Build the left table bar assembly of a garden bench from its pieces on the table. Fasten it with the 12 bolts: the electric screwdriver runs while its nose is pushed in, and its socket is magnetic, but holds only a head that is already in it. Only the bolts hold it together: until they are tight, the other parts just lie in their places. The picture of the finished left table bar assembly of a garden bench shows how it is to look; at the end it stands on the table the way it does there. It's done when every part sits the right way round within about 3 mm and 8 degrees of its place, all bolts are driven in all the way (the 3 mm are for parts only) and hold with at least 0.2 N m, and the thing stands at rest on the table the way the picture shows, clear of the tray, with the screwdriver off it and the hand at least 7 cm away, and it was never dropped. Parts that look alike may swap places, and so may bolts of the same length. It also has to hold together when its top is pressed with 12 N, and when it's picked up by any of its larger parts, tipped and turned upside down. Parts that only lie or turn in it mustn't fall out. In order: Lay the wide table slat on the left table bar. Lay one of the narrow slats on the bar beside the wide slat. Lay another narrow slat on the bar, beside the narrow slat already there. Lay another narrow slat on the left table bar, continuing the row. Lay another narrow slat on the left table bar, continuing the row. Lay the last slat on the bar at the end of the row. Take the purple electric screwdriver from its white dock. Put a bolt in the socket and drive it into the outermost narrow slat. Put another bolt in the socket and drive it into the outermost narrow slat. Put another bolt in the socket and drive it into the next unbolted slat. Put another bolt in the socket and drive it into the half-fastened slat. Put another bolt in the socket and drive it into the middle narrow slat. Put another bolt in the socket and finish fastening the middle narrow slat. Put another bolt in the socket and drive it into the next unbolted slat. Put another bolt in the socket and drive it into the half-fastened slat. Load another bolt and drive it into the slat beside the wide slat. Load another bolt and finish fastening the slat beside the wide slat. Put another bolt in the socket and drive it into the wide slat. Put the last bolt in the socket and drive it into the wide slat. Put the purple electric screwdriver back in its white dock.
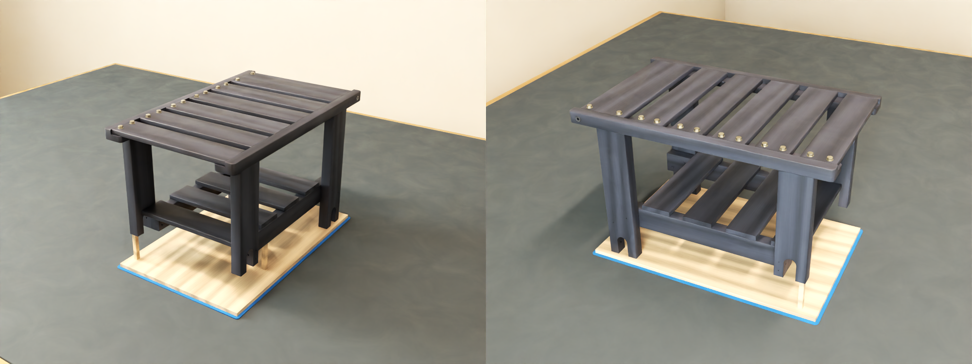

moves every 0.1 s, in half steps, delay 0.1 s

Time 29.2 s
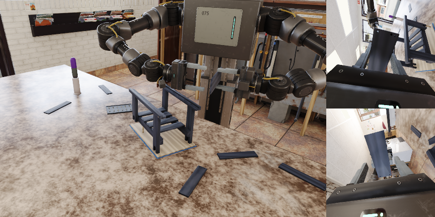C526 R544576473591500459500600500075e440551545 L556575476409500541500600500056e681559467

L498500500
hold
hold
hold
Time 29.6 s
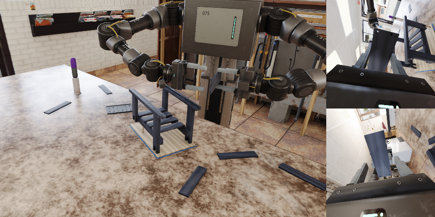C526 R544576473591500459500600500075e440551546 L556575476409500541500600500056e681559467

hold
hold
hold
hold
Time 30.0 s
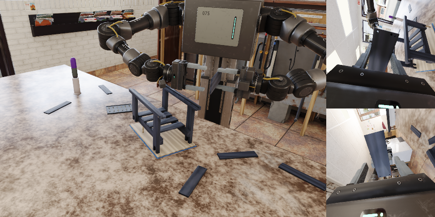C526 R544576473591500459500600500075e440551546 L556575476409500541500600500056e681559467

hold
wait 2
R502500498
R512498494
R526496488
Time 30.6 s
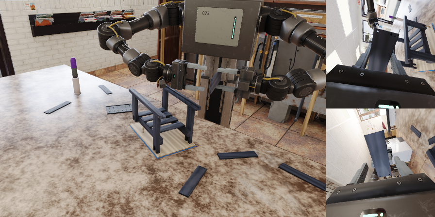C526 R545576473591500459500600500075e441551545 L556575476409500541500600500056e681559467

R540496482
R544498480
R538500484
R524500488
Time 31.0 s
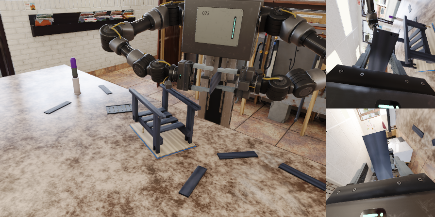C526 R552575469591500460500600500075e446553539 L556575476409500541500600500056e681559467

R510500494
R504498498
hold
R502498500498500500471
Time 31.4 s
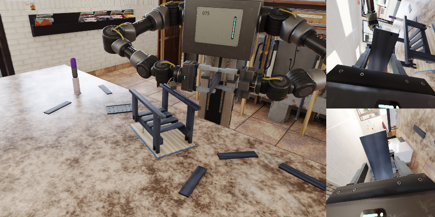C526 R554575468591500459500600500075e447553538 L556575476409500541500600500056e681559467

hold
R500500500500500500500
hold
hold
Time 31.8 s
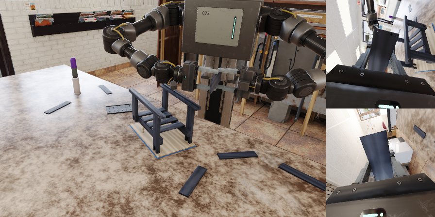C526 R555575468591500459500600500056e447553538 L556575476409500541500600501056e681559467

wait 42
L500500500500500500519
hold
hold
hold
hold
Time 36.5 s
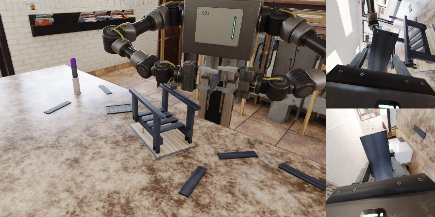C526 R554575468591500459500600500056e447553538 L556575476409500541500600501075e681560467

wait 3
L506500498
L518500494
R496500502 L534504486494500498500
R486500508 L552516476480500494500
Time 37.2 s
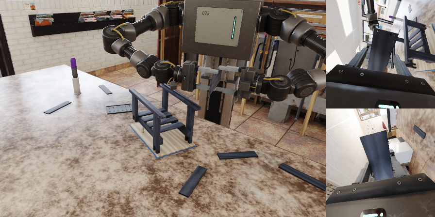C526 R554575468591500459500600500056e447553538 L557575475409500541500600501075e682559467

R472502512504500504500 L566532467462502490480
R460508512518502516500 L578550457446506485500
R452514508532502530500e470412508 L582562451434512483500
R450522504542504542500 L582568451428516481500e522444502
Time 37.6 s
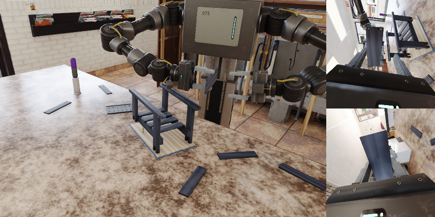C526 R548576470591509459493599508056e442545541 L571583467410518541507596472066e691549470

R446528499548506550500 L580570453426520479500
R448528496551510554500 L578568455428526477500
R448530496551512556500 L576568457428530475500
R450528494549516554500 L572564457432534473500
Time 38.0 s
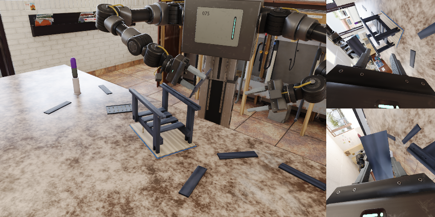C526 R538582470579550464464584540056e443522538 L587596458420548537510570429055e693540470

R448530494547518556500 L572564457434540471500
R446532491545522558500e585400447 L572564459438544471500
R446534491541524558500 L572564457440548469500
R448536492539526558500 L574562457444550469500e474476480
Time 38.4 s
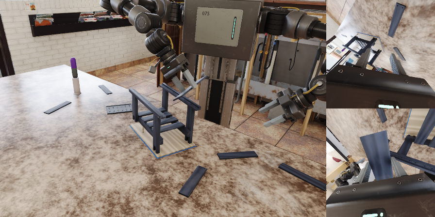C526 R527588469549584478446549568056e458503528 L601609449440575528495531405055e690536467

R452538494535526558500 L572562457448554468500
R458542496531524558500 L574564455452556466500
R470546500526520548500 L578570451456558462500
R484538500516514532500 L587568445460560462500
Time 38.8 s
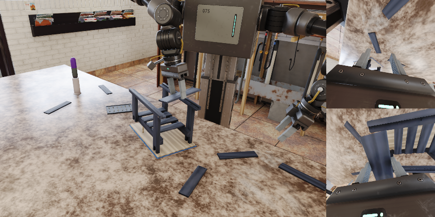C526 R517595468511599495448510585056e480497516 L616621440465592516463502407055e684533463

R494528500508506518500 L587566445466558462500e464498476
L580562451474550464500
R500504502 L566552459480540470500
L548536472488526480500
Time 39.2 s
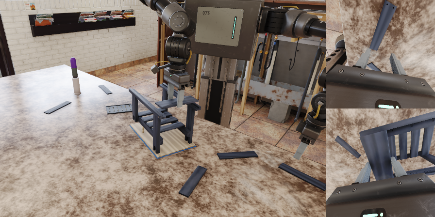C526 R516600468499600500452500588056e486499513 L633634429492600504432498427055e678534460

L530524482494516488500
L516512492
L504504498498502498500
hold
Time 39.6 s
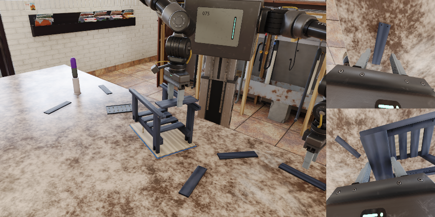C526 R516600467500600500451500587056e486499513 L638638426500600500424500434055e677535459

hold
hold
hold
hold
hold
